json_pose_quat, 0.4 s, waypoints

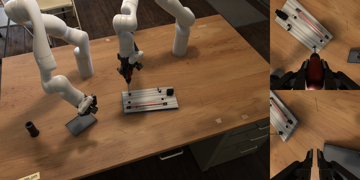R 419 -347 91, -10 41 -91, 50 -77 -40, 11. L 329 -125 204, 2 1 -100, 50 -87 0, 32. Camera 1155 -357 1109, -60 20 -77, 31 95 0
{"right": {"position": [0.419, -0.347, 0.091], "rotation": [0.217, -0.940, -0.264, -0.008], "gripper": 0.011}, "left": {"position": [0.329, -0.125, 0.204], "rotation": [0.003, -0.966, -0.260, -0.014], "gripper": 0.032}}

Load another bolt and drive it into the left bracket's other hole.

{"right": {"position": [0.406, -0.408, 0.079], "rotation": [0.093, -0.991, -0.092, 0.011]}, "left": {"gripper": 0.000}}
